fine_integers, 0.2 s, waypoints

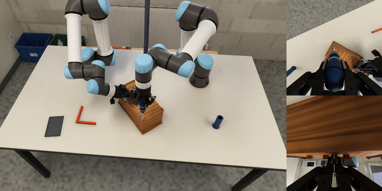R 381 -58 171, -33 72 -61, -91 -42 -1, 2. L 542 23 318, 2 -1 -100, -38 -93 0, 34. Camera 1195 72 1197, -62 -5 -78, -8 100 0
38092,-5771,17082,-20736,13155,10143,170,54179,2322,31782,30797,-5997,286,3360

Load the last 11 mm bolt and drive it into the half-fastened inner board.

38083,-5788,16813,-20781,13188,10099,0,54187,2214,31282,30824,-6009,284,2405
